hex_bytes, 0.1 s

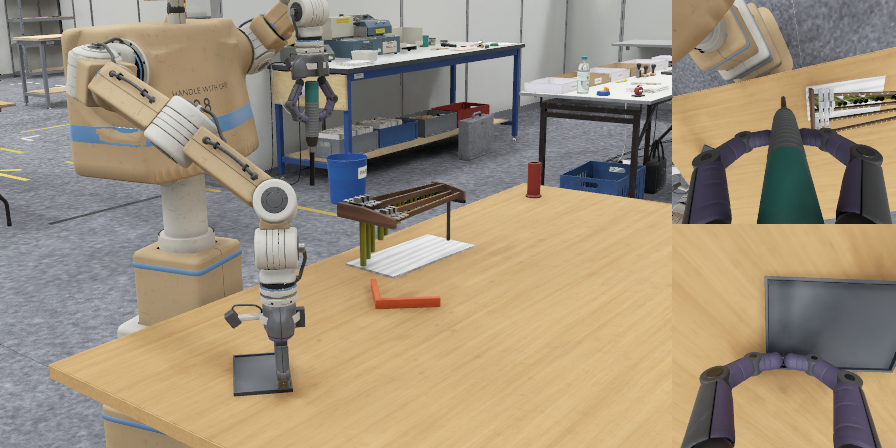R -104 636 1292, 0 100 0, -11 0 99, 1, tips 0 -10 130, 0 8 131. L -59 294 1862, 0 100 0, 77 0 64, 24, tips 0 22 130, 0 -18 131. Base. Camera 640, -1 27 96, 100 3 0

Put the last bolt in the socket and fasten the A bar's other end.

81682A7E8800800800FED800800800800800800800800800800800800ED7800800800800800800800800800
